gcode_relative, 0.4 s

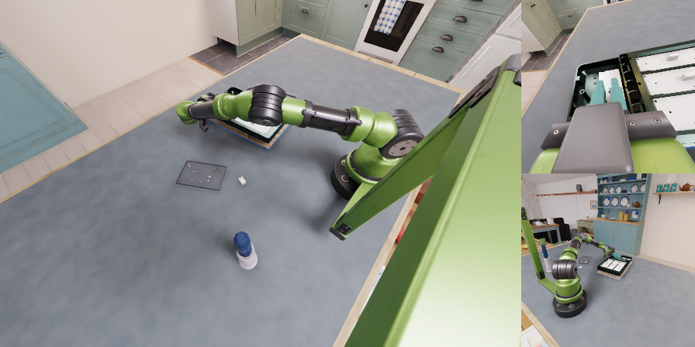R 552 39 67, 14 -93 -35, -99 -15 0, 13. Camera 27 448 533, 36 -41 -84, -75 -67 0

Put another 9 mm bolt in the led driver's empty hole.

G91 G1 X-1.2 Y0.4 Z-1.7 A-3.0 B-0.5 C0.0 S13.4
